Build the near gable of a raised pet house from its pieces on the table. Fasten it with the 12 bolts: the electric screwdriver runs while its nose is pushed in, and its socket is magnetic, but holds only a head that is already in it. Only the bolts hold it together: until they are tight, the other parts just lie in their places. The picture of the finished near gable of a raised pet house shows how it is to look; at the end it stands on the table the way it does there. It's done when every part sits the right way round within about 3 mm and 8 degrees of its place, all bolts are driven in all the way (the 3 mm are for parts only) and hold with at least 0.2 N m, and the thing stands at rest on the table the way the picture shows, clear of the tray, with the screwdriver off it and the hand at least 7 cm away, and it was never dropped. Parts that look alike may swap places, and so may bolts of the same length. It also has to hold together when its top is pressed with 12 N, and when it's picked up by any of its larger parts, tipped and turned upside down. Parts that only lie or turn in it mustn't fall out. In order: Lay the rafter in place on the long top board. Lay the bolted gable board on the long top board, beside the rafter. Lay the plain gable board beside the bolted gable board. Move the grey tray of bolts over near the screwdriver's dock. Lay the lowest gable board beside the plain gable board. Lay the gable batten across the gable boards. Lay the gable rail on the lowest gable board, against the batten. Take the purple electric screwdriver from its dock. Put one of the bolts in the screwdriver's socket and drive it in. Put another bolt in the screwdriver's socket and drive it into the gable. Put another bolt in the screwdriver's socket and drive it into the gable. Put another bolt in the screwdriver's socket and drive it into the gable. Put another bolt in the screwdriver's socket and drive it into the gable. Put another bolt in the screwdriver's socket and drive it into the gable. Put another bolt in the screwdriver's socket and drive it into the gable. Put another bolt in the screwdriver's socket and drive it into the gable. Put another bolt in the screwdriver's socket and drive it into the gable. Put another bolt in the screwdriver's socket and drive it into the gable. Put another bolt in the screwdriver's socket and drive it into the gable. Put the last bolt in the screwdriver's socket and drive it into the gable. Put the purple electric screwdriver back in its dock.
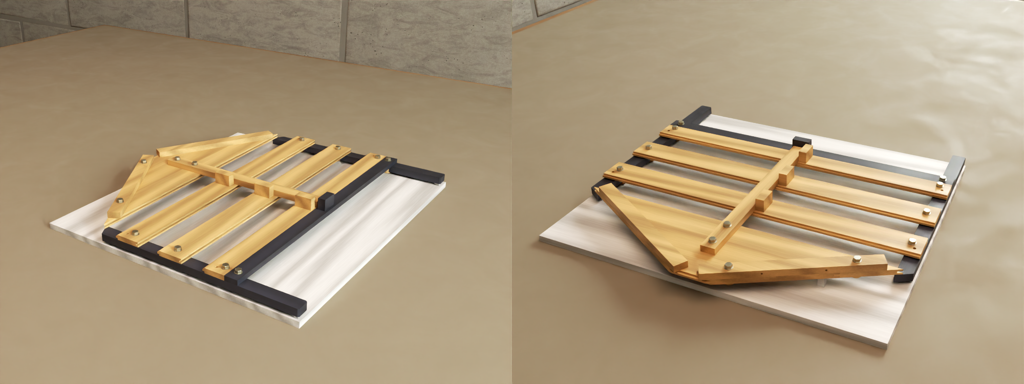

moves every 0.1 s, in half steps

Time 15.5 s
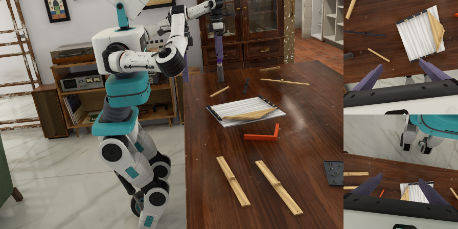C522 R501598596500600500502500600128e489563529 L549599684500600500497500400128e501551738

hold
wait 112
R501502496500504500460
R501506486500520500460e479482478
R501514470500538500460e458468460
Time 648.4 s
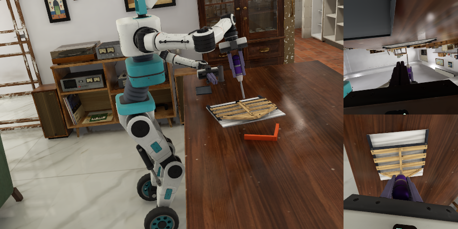C522 R566616641509596475599489492036e524560589 L543641707517513402598500517002e466612803

R463486593510552503500e534450556
R464484592512552502500e529462557
R467480594513552500500
R466482593513552500500
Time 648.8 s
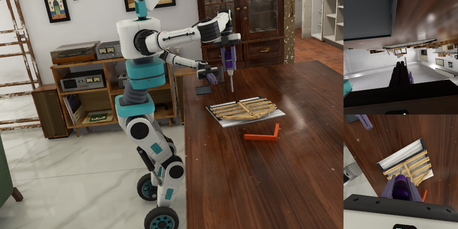C522 R558613661500598481588491454036e531552602 L543642707517513402599500517002e466613804

R469480596511552499500
R469480598511550499500
R469480598511550496500
R467480597511552496500
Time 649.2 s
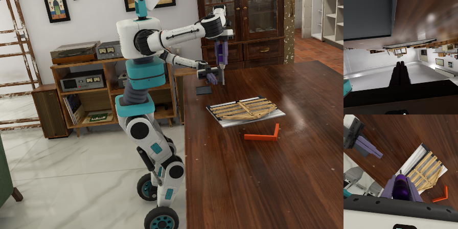C522 R551609682496599490564495423036e535550615 L543642707517513402599500517002e466613804

R470478594509552495500e510478557
R471478590511552493500
R471480590511550493500
R475488578508542494500
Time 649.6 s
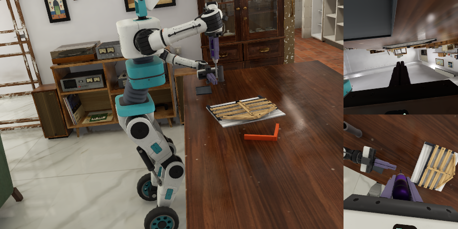C522 R544605702499600499531499405036e537546627 L543642707517513402599500517002e466613804

R485504550504526495500
R492514522501512498500
hold
hold
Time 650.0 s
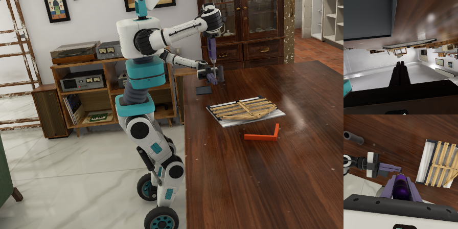C522 R542607707500600499522499402036e538546633 L543642707517513402599500517002e466613804

R500498500
hold
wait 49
R500498500501502498500
R501500493508502499500
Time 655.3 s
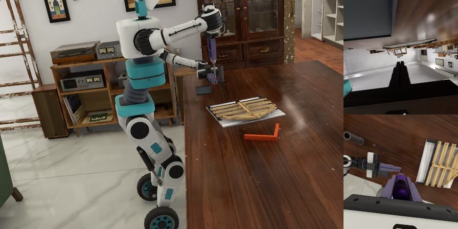C522 R542607707500600501522500402036e537546633 L543642707517513402599500517002e466613804

R503500484517500504500
R502504476526500506500
R501506473529500506500
R501510470529500506500
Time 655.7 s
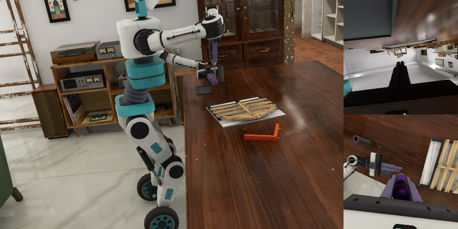C522 R543609702497598520521520404036e536551617 L543642707517513402599500517002e466613804

R501512473529500506500
R502510478522500505500
R503506487512500502500
R501504496504500501500
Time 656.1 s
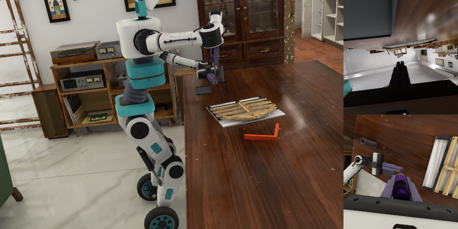C522 R543611698494594534520534408036e532558603 L543642707517513402599500517002e466613804

R500504500
R502502501
R502502501
R500502503
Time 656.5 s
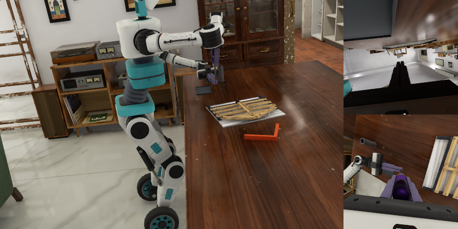C522 R544612698494594534520534408036e532559603 L543642707517513402599500517002e466613804

R499500504
R497496510494500498500
R498492519484498497500
R497492526477492494500
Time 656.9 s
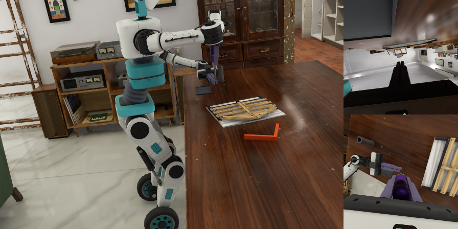C522 R543611700495597524522525406036e534556608 L543642707517513402598500517002e466613804

R494494529474486491500
R494496526473468489500
R497498523475448490500
R499498517484432492500
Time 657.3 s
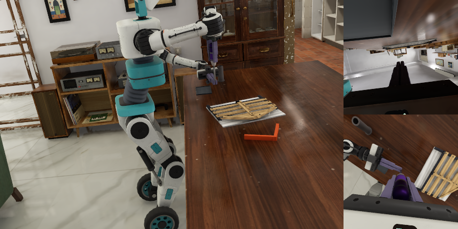C522 R542611706499600503551503414036e538550628 L543642707517513402599500517002e466613804

R500498510489424494500
R500498503495420496500
R503498500500418500500
R503498497503420500500
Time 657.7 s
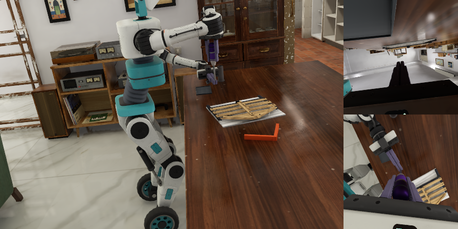C522 R543611707500600499591500459036e538551632 L543642707517513402598500517001e466613804

R501498498501426498500e500500497
R502498501500434500500
R503496503500442500500
R503496500500460500500
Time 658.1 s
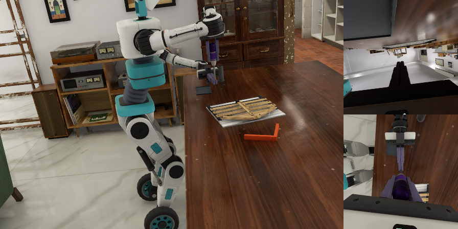C522 R543611707500600499600500505036e538551632 L543642707517513402598500517001e466613804

R500496500501478498500
hold
hold
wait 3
R502496501
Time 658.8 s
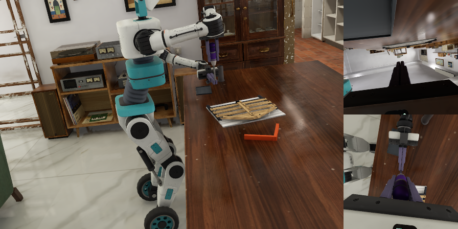C522 R543611707501600500599500511036e538552632 L543642707517513402599500517002e466613804

hold
hold
R500494500
hold
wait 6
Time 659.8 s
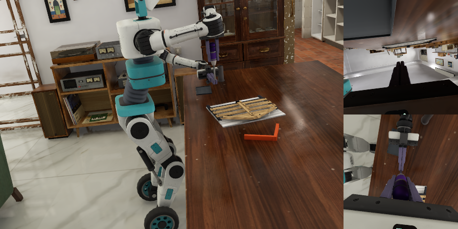C522 R543610707500600499599500511036e538552632 L543641707517512402598500517002e466613804

L500504500503500500514
L500504500503500500510
hold
L498502499500500500500
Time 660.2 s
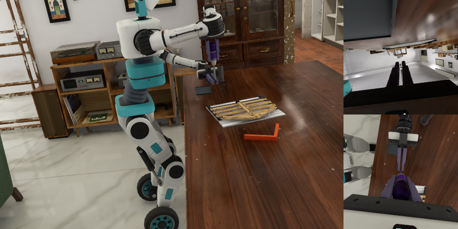C522 R543610707501600500599499511036e538551632 L543642707517513402598500517012e466613804

L500498500
hold
R500498500 L500498503
R501486498499498502500 L498498512502500501500
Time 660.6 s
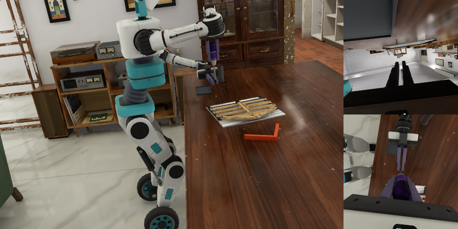C522 R543610707501600500599500511036e538551632 L543642708517513402598500517012e466613804

R505476494 L497498523507500501500
R517480475500492500500 L498502524523498503500
R531492456500486500500 L501508521539496509500
R546502437500482500500 L502512523552494512500
